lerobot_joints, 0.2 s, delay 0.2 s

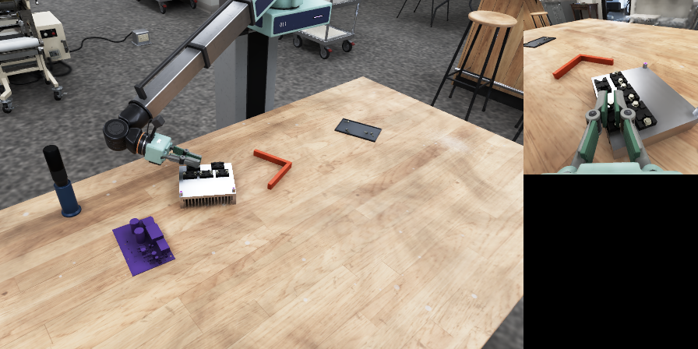R joints 70 73 263 263 69 -106 67, 535 -733 66, 72 65 -25, 67 -74 0, 8. Torso joints 685. Base. Camera 1339 -1187 723, -59 52 -61, 64 77 4
{"j1.pos": 70.1, "j2.pos": 72.6, "j3.pos": 262.8, "j4.pos": 262.8, "j5.pos": 69.3, "j6.pos": -106.4, "j7.pos": 66.7, "grip.pos": 9, "t1.pos": 685.0, "forward.pos": 0.0, "left.pos": 0.0, "turn_left.pos": 0.0}

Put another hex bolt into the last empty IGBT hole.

{"j1.pos": 70.1, "j2.pos": 72.6, "j3.pos": 262.9, "j4.pos": 262.9, "j5.pos": 69.3, "j6.pos": -106.4, "j7.pos": 66.7, "grip.pos": 24, "t1.pos": 684.9, "forward.pos": 0.0, "left.pos": 0.0, "turn_left.pos": 0.0}
